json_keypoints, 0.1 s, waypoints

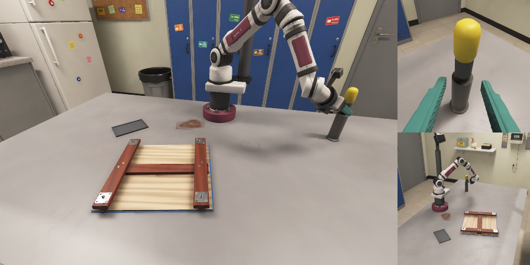R 126 470 141, -61 62 -49, 71 70 0, 50. Camera 867 158 434, -81 -26 -52, -29 96 -2
{"arm": {"points": [199.6, 395.4, 199.3, 101.2, 445.3, 140.4, 151.1, 494.7, 140.6]}}

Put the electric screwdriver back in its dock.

{"arm": {"points": [210.9, 384.0, 202.4, 112.2, 433.5, 143.8, 162.1, 483.0, 143.8]}}
